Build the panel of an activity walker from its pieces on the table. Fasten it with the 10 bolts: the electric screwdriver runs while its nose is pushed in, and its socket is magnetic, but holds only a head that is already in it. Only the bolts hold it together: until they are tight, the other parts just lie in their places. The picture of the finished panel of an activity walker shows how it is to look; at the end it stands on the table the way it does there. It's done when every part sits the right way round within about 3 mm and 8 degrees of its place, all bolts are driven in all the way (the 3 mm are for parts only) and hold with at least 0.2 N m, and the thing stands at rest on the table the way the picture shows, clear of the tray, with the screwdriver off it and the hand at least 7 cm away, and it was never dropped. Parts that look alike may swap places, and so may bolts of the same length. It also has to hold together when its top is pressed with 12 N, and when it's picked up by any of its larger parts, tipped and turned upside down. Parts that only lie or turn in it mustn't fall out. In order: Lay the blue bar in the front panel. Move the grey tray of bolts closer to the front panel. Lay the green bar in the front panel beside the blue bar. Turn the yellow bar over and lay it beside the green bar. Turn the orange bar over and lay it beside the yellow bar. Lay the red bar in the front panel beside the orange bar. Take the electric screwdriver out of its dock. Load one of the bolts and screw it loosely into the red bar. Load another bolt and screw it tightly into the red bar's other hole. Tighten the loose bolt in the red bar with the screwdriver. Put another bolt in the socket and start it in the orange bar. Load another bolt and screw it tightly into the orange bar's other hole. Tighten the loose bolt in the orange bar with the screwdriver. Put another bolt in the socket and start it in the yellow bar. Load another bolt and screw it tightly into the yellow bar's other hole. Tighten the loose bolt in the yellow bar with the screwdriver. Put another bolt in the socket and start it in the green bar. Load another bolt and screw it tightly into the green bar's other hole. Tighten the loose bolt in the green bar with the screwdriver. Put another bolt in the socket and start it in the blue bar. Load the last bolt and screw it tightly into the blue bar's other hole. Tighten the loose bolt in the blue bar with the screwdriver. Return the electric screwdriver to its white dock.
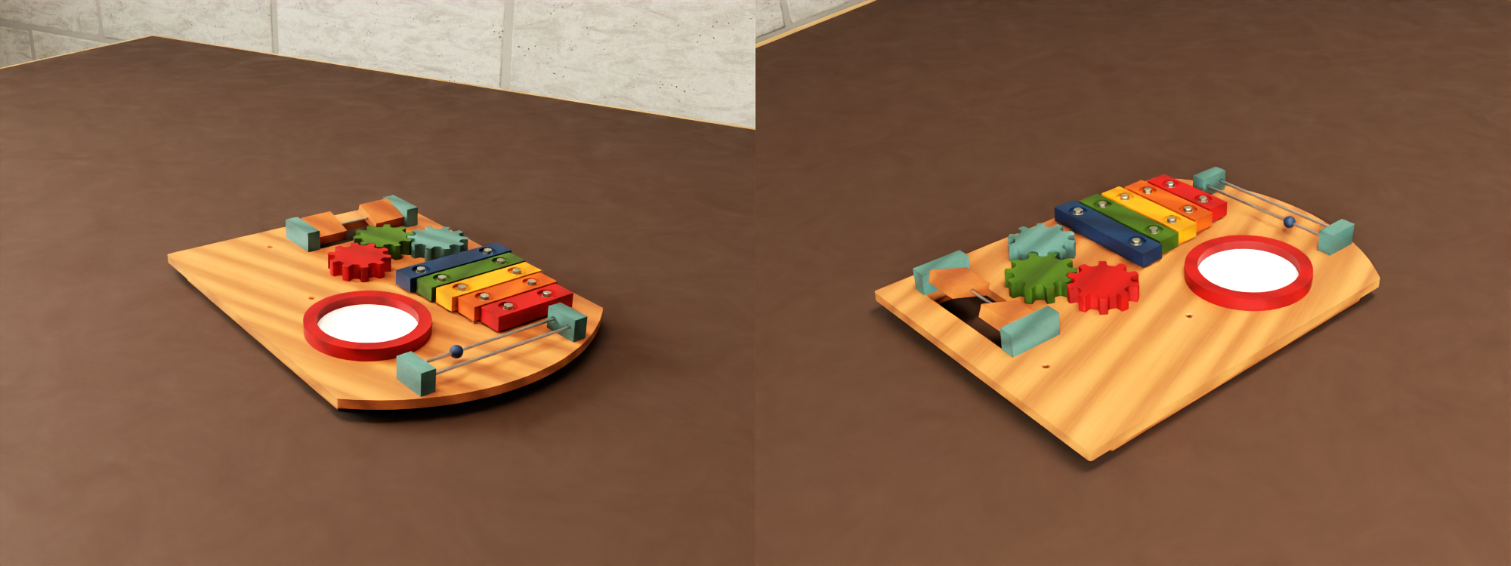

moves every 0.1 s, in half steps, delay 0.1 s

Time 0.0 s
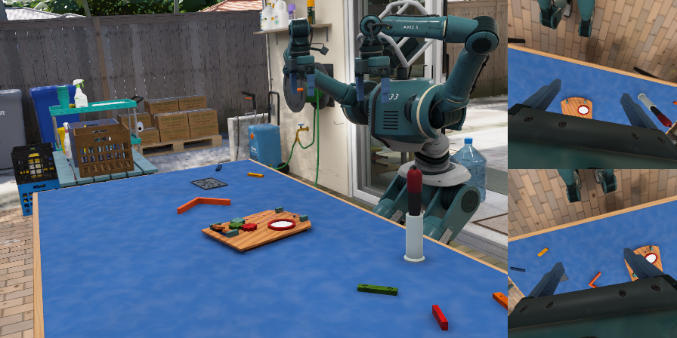C514 R539545692500600500539500408110e539524759 L585548633499600500540500408110e658505615

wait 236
L498502496499500502500
L492508491498498503500
L487512483494498506500
L482518476491498508500e505498503
L478520469489498512500
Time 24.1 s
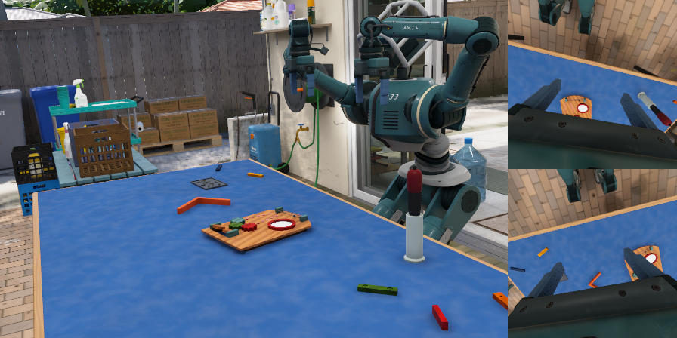C514 R539545692500600500539500408110e539524759 L584549631497600498541499409110e658506614

L473524462488498514500e507498504
L470526455486500517500
L469528450483500518500e510498503
L468530443479502520500e511496504
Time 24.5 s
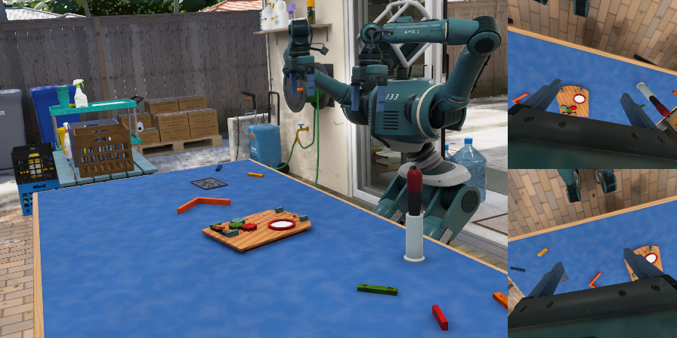C514 R539545692500600500539500408110e539524759 L579554623488599489542495409110e659505614

L468530438476506521500e510496506
L468530436474510522500e512500502
L467530433474512522500e512502502
L469528437473516524500e514502503
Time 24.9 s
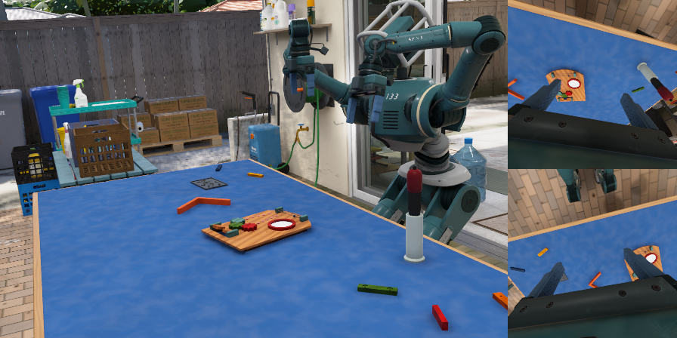C514 R539545692500600500539500408110e539524759 L572560611473593474540486409110e661505615

L471524438471520523500e519502504
L474518444470526524500e521502503
L475512451472530525500e526504503
L477504464473534528500e531508502
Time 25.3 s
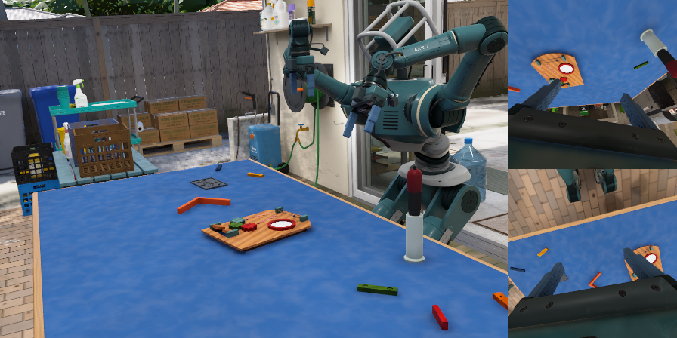C514 R539545692500600500539500408110e539524759 L566566598455581462530473408110e665506616

L477492476472536533500e538512498
L479476488477540537500e546518496
L481460501479544541500e551526495
L486444513481546542500e557534493
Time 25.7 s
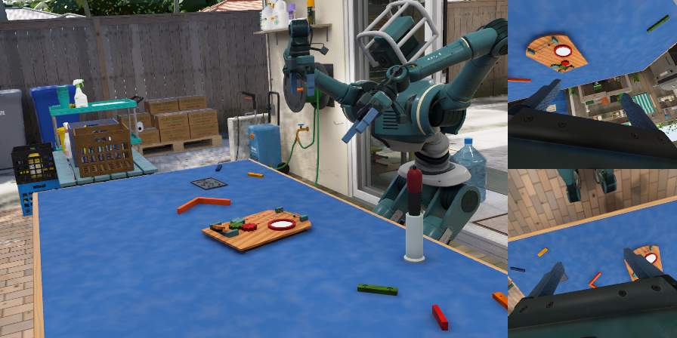C514 R539545692500600500539500408110e539524759 L561563592425557466511460409110e675509615

L492434526484546544500e560544488
L501430539487548543500
L510434552486550540500e555560480
L521442560485554538500e549566479
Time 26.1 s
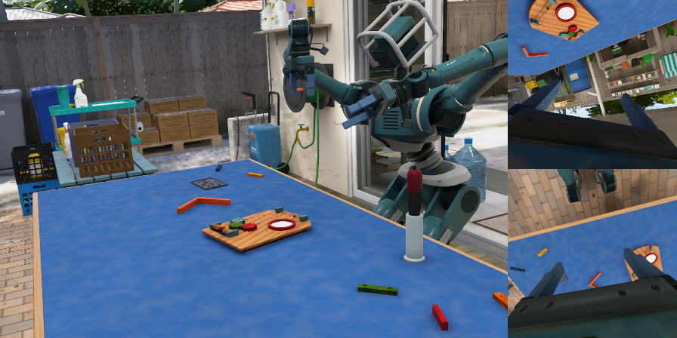C514 R539545692500600500539500408110e539524759 L560552597406531486497452413110e684516614

L529460570485556531500e542570478
L538480575483558522500e532572477
L544500580480558514500e524572474
L549520580478558506500e515570474
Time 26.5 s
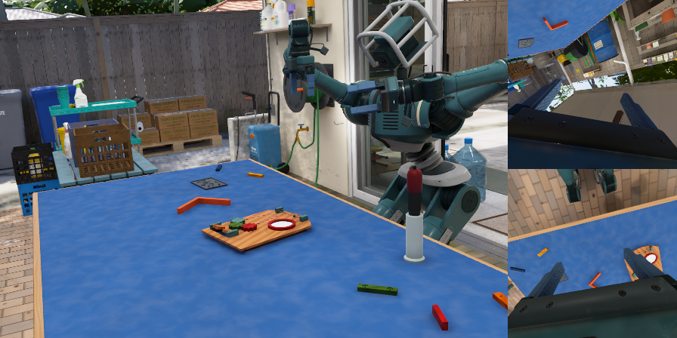C514 R539545692500600500539500408110e539524759 L566543611403510523476439424110e693530609

L552540575475556500500e506566473
L554558567470556492500e498564476
L553572556468552487500e490558473
L553582544465548480500e484556475
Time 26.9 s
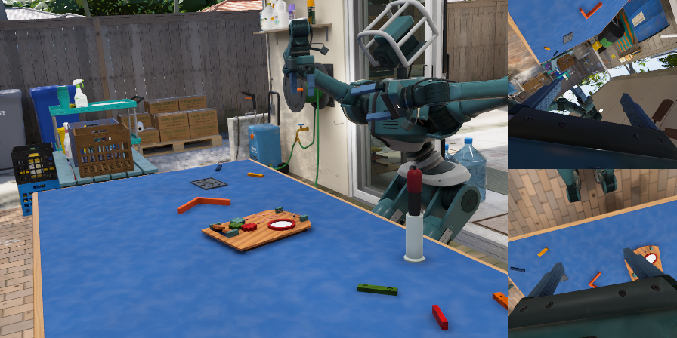C514 R539545692500600500539500408110e539524759 L577550627420516558450428452110e695544604

L551586531462544478500e478548474
L547594515459538475500e473548475
L542590499458534472500e468538475
L538588485456528468500e467534477
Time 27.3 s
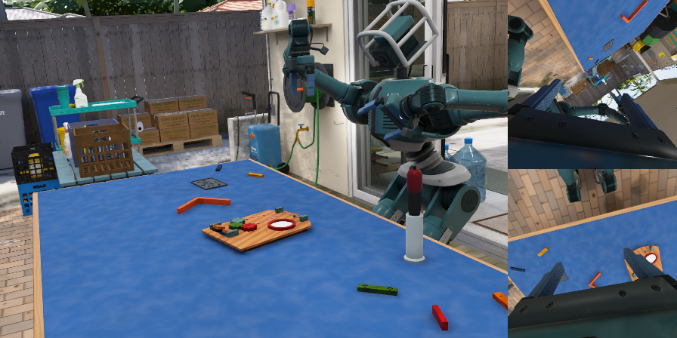C514 R539545692500600500539500408110e539523759 L588568633445544571430429490110e691554599

L534576473455522470500
L530570464454516472500e465524480
L526560455453512473500
L520548449455508474500
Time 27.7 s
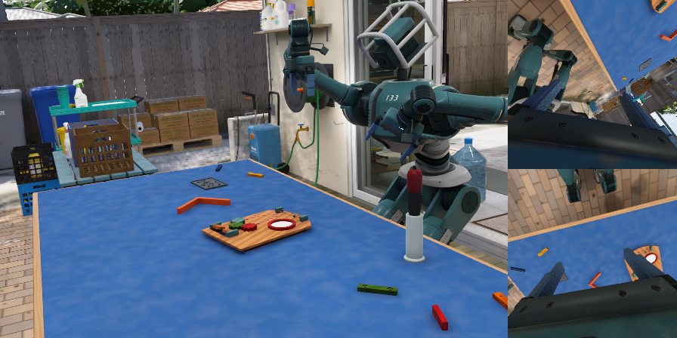C514 R539545692500600500539500408110e540524758 L595585628470574560417449522110e685560595

L516538447458504476500
L514528446459500479500e470504488
L512520447461498480500
L507510451466496483500e474498490
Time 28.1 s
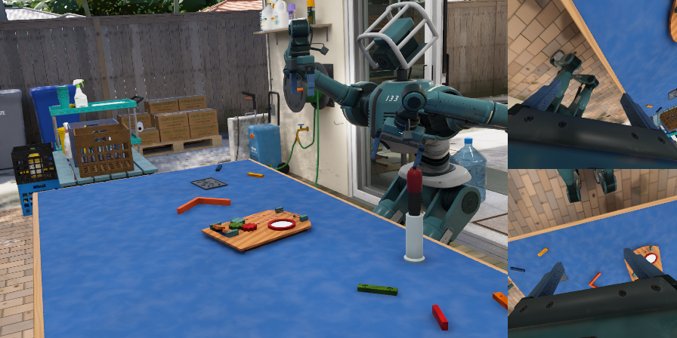C514 R539545692500600500539501408110e540524758 L599593617486593534411473537110e678563592

L505506455468496487500
L507502460472496489500e482494495
Re501506498 L505500466475496491500
L504496472482496492500e486496497
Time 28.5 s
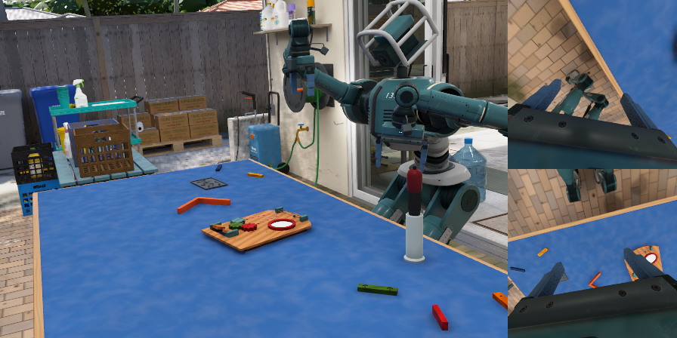C514 R539545692500600500539500408110e539523759 L601595608496599512408492539110e673563590

Re504504498 L503496479487496495500
L502496488490498497500e498486499
Re504508498 L501502494
Le502486501
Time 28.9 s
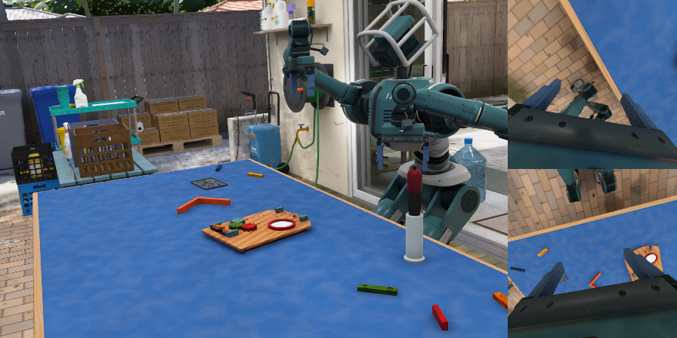C514 R539545692500600501539501408110e539523759 L601594603500600501407500537110e671564590

Re504508498
Le503488502
Re504508498
Le503486502
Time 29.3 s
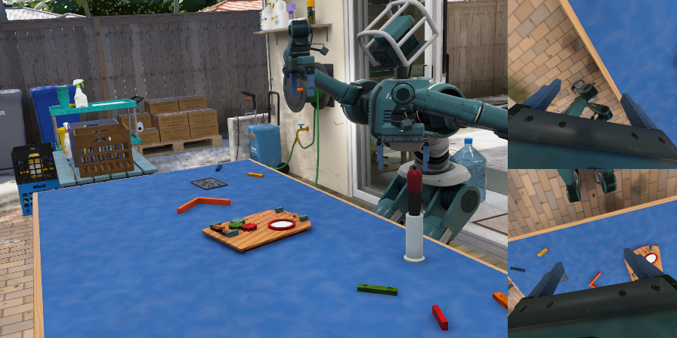C514 R539545692500600501539501408110e539523759 L601594603501600501407500537110e670564590

Re502508497
hold
hold
hold
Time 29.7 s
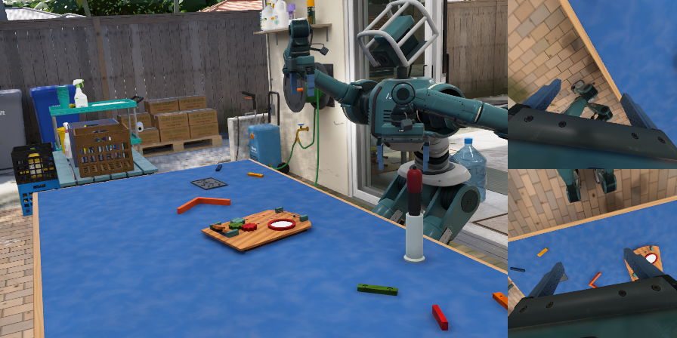C514 R539545692500600500539501408110e539524759 L601594603501600501407500537110e670564589

hold
hold
L500500500
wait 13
B503502500
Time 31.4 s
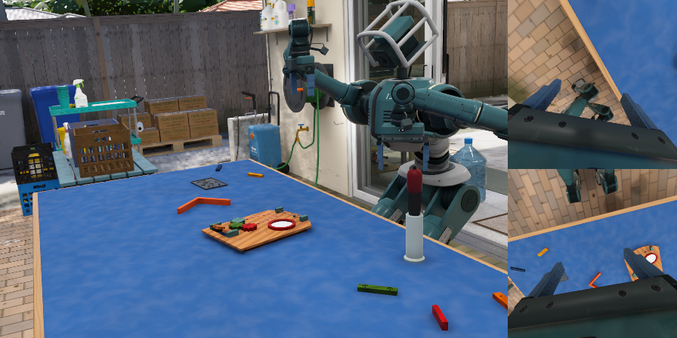C514 R539545692500600500539500408110e539524759 L601594603500600501407500537110e670564589

B511507500
B524515500
B536522500
B545528500
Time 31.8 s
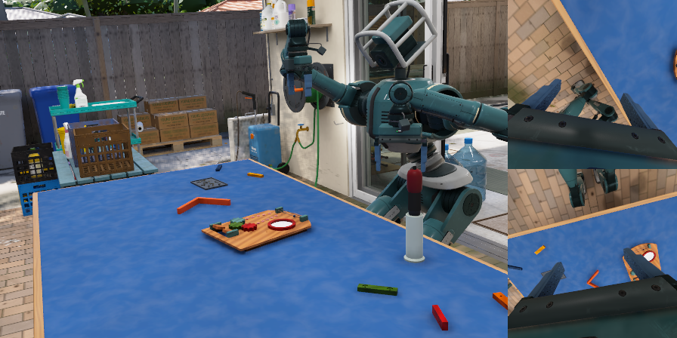C514 R535545686499600500539500408110e536524754 L597594597500600500407500537110e667564585

B551531500
B553533499
B552532499
B547529500
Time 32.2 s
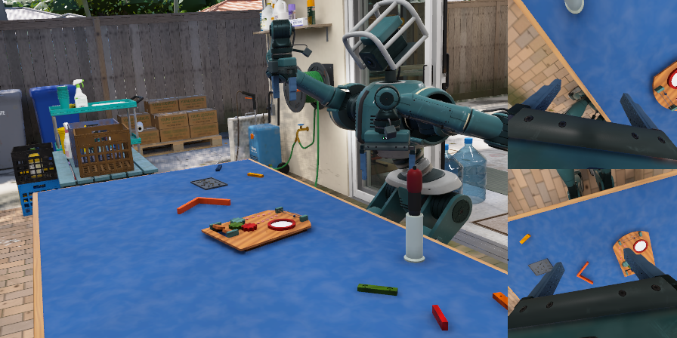C514 R520545665500600500539500408110e522524735 L582594576500600501407500537110e653564566

B539524500
B530518500
B517510500
hold
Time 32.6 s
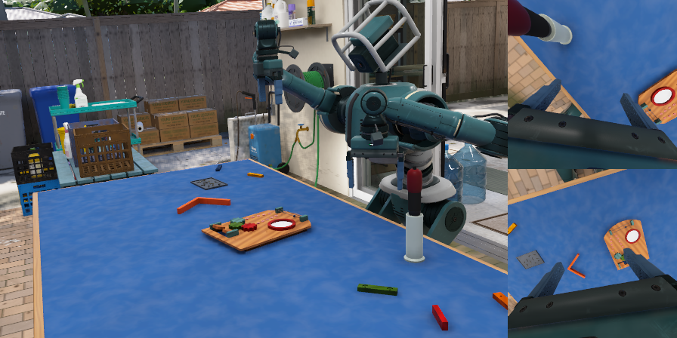C514 R510545650500600501539501408110e511524718 L572594561501600501407500537110e642564549

hold
hold
hold
hold
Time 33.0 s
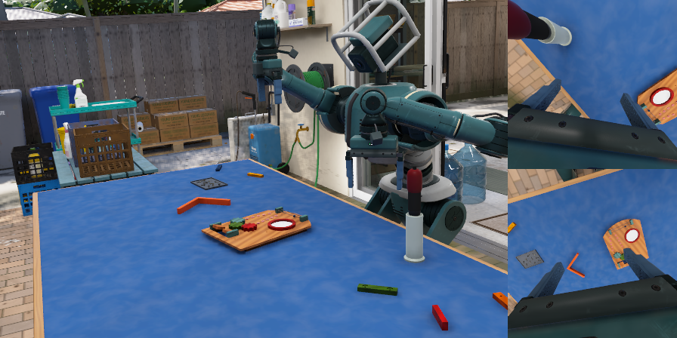C514 R510545650500600500539500408110e510524717 L572594562500600501407500537110e641564548

hold
hold
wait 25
R498502503500502500500
R488514533500520500500e501490542
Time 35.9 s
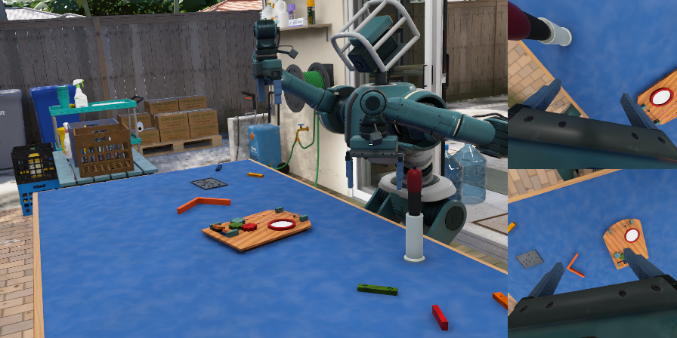C514 R510545650500600500539500408110e510524717 L572594561500600501407500537110e641564548

R474530566500544500500e506480586
R466540589500558500500e515476612
R463542594500560500500
R464542592500560500500e507512596
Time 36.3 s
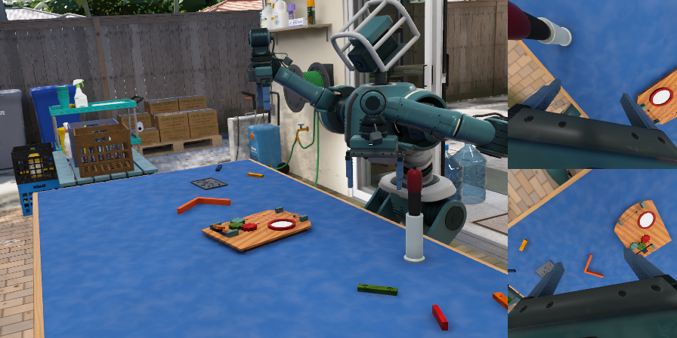C514 R504551664500600501509501400110e511521732 L572594561500600501407500537110e641564548

R462542591500562500500
R466538589500562500500
R469538588500560500500
R468540590500560500500
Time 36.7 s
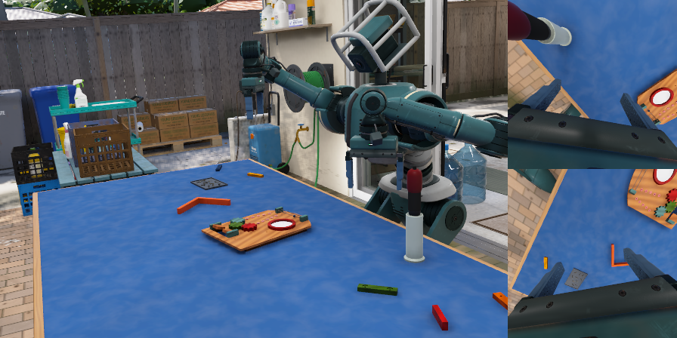C514 R497560683500600500465500406110e512525751 L572594561500600501407500537110e641564548

R465540590500560500500e522530575
R462542591501560498500
R462542591501560498500
R464542592502562501500
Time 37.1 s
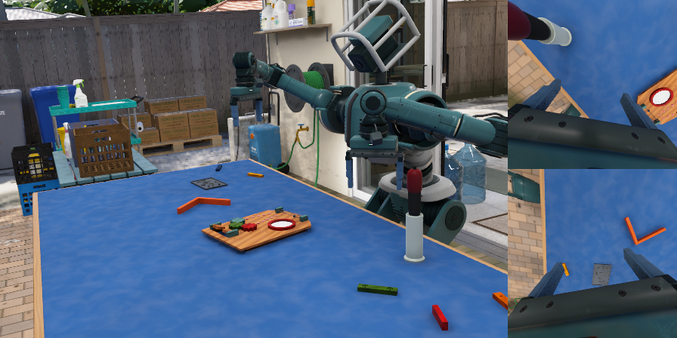C514 R490569702501600500429500430110e516532767 L572594561500600501407500537110e641564548

R466540593502562501500
R467540594502560501500
R466542596500560500500
R466542593500560500500e533536544
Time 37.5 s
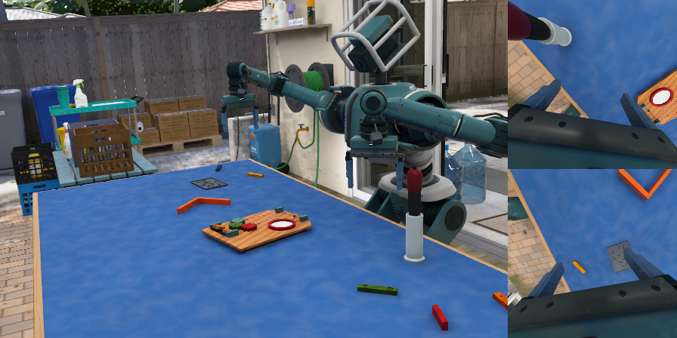C514 R482577721500600500405500468110e522541780 L572594561500600501407500537110e641564548

R465542590500560500500
R462540591502562501500
R461542593502562501500
R464542592502560501500
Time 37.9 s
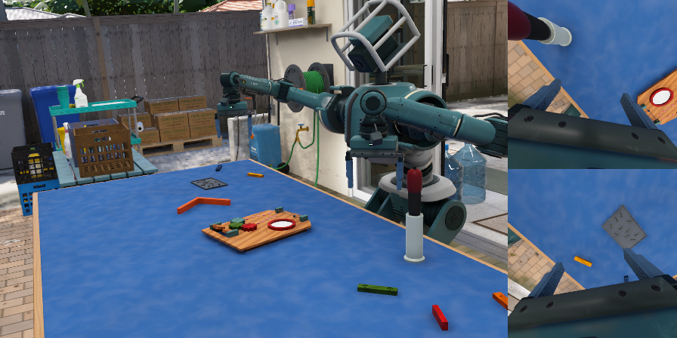C514 R475586740500600500401500512110e528549788 L572594561500600501407500537110e641564548

R465542590500560500500
R466542593500562500500
R466542593500560500500
R466542593502560501500
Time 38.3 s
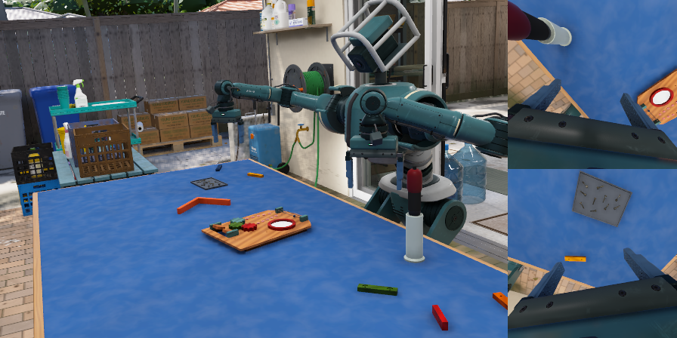C514 R467595760501600499415501553110e532555792 L572594561500600501407500537110e641564548

R467542591502560501500
R466540589502560501500
R466538589502560501500
R464538588502560501500
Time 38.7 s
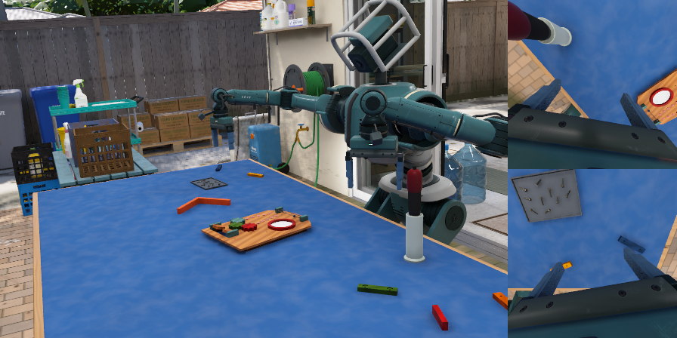C514 R460604779501600500446501584110e533558793 L572594561500600501407500537110e641564548

R464538588500560500500
R466544580500558500500
R469552570502554501500e465494473
R477552553502544501500 Le500502500
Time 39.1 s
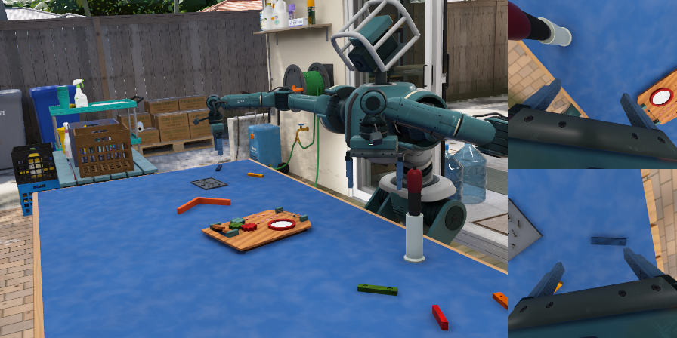C514 R453614798501600500490501600110e526557788 L572594561500600501407500537110e641564548

R485544535501534503500
R493528517501520503500
R495508504
hold
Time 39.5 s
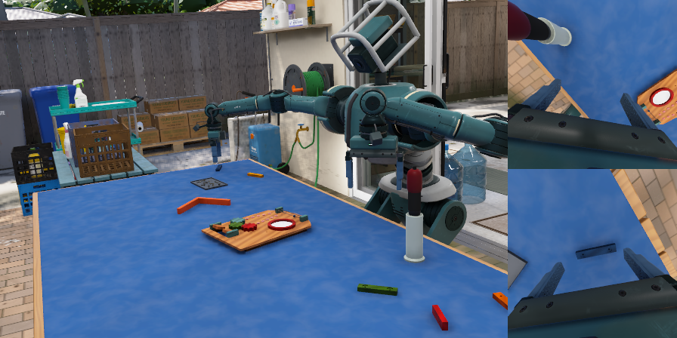C514 R451620803500600500507500600110e524559786 L572594561500600501407500537110e641564548

hold
hold
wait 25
R502504501
R504518505
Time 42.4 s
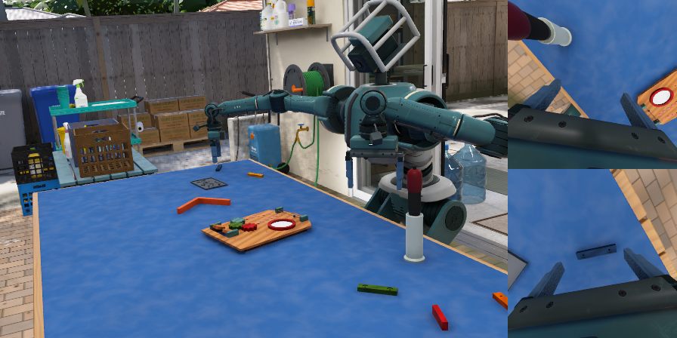C514 R451620802500600500507500600110e524559785 L572594561500600501407500537110e641564548

R507532508500500500496
R508540509
R507540508
R504534505e496502495
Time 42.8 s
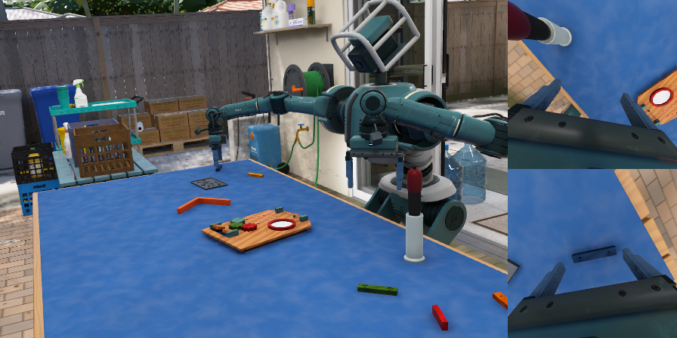C514 R452626804500600500507500600106e524561786 L572594561500600501407500537110e641564548

R500524500
R500510500500500500500
R500504500
hold
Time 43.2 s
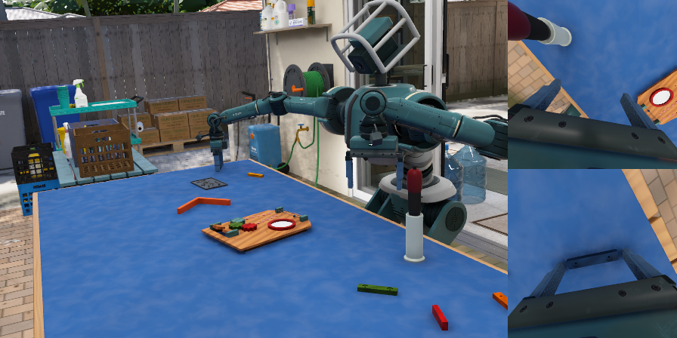C514 R452631804500600500507500600106e523561786 L572594561500600501407500537110e640565548

hold
hold
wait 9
R500500500500500500472
hold
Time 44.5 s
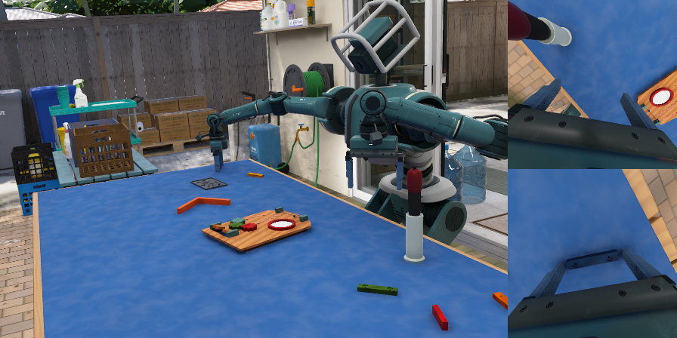C514 R452631804500600500507500600106e523561785 L572594561500600501407500537110e640565548

hold
hold
hold
R501484498
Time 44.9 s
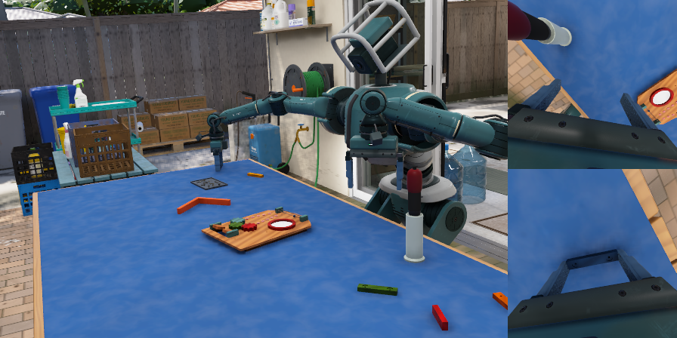C514 R452631804500600500507500600088e523561785 L572594561500600501407500537110e640565548

R500462496500496500500
R501440489500494500500
R503428479500492500500
R508436458500490500500
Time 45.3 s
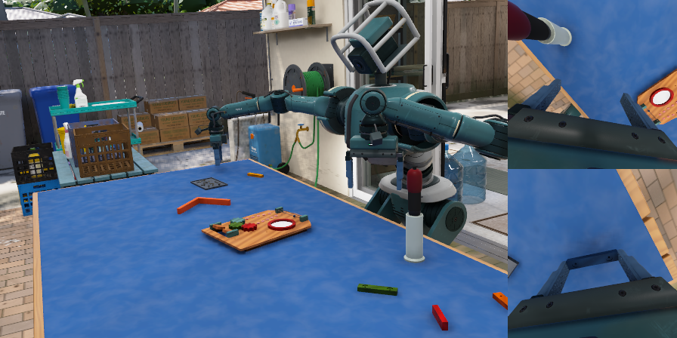C514 R453622803500600500504500600088e525559787 L572594561500600501407500537110e640565548

R511454432500490500500
R518474411501490498500
R522488397499490497500
R522496393498490499500
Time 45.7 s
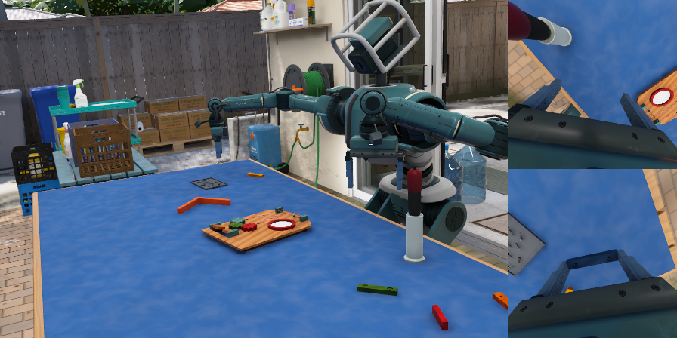C514 R455613788500600501496499600088e530558790 L572594561500600501407500537110e640565548

R522500393498490499500
R523502391498488499500
R523504391498488499500
R521504390498490499500e483484486
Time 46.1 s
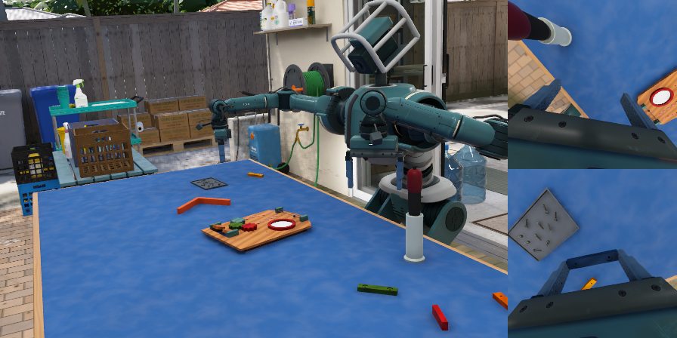C514 R460613765500600500488500599088e531558791 L572594561500600501407500537110e640565548

R522504393498490499500
R523502391500490500500
R523500391500490500500
R521500390498490499500
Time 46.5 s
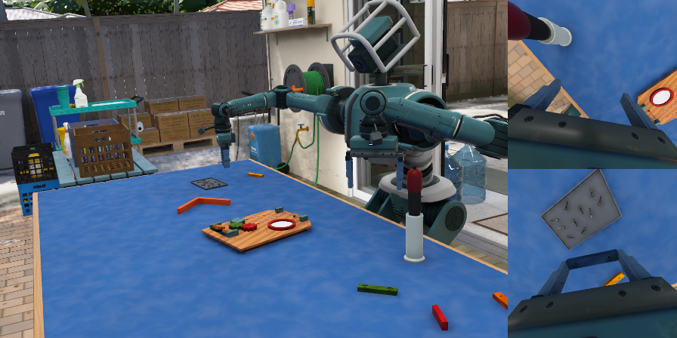C514 R465614743500600501481499598088e526555787 L572594561500600501407500537110e641565548

R520500392498490499500
R522500393500490500500e459474451
R522498393500490500500
R524498394498490499500
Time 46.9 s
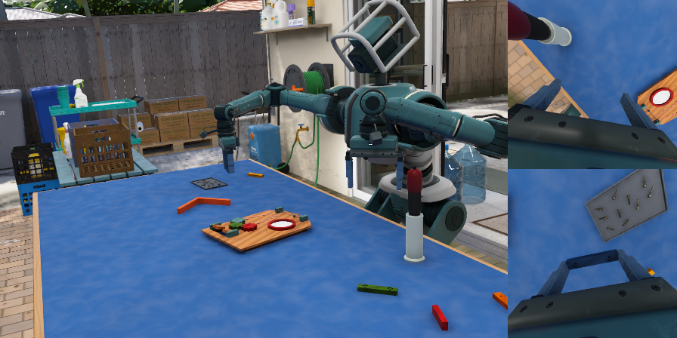C514 R470614720500600501474499597088e518551779 L572594561500600501407500537110e641565548

R524500396497488501500
R523500395499488502500
R520500396500490500500e462480425
R519502394498490499500
